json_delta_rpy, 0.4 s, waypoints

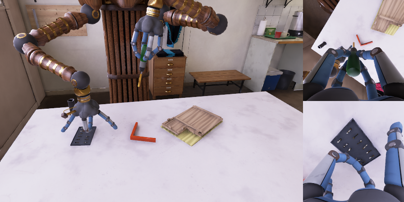R 649 -270 29, 0 0 -100, -100 9 0, 0, tips 0 -6 162, 134 0 168, 0 7 162, -133 0 167. L 598 32 397, 0 -21 -98, -3 98 -21, 30, tips 0 25 178, 25 0 178, 0 -24 178, -24 0 178. Base. Camera 1467 -108 629, -86 18 -48, 19 98 1

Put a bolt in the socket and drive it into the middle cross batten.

{"right": {"position": {"x": -0.9, "y": 16.9, "z": 19.3}, "thumb": {"thumb_x": 0.0, "thumb_y": 0.7, "thumb_z": -1.0}, "index": {"index_x": 3.7, "index_y": 0.0, "index_z": -3.1}, "middle": {"middle_x": 0.0, "middle_y": -2.4, "middle_z": -1.5}, "ring": {"ring_x": -0.1, "ring_y": 0.0, "ring_z": -0.1}}, "left": {"position": {"x": 0.1, "y": 1.9, "z": 1.8}, "grip": 0.08, "thumb": {"thumb_x": 3.0, "thumb_y": -28.0, "thumb_z": -18.0}, "index": {"index_x": -42.0, "index_y": 0.0, "index_z": -30.0}, "middle": {"middle_x": 0.4, "middle_y": 38.0, "middle_z": -26.0}, "ring": {"ring_x": 35.0, "ring_y": 1.9, "ring_z": -24.0}}, "base": {"forward": 0.0, "left": 0.1, "turn_left": 0.0}}
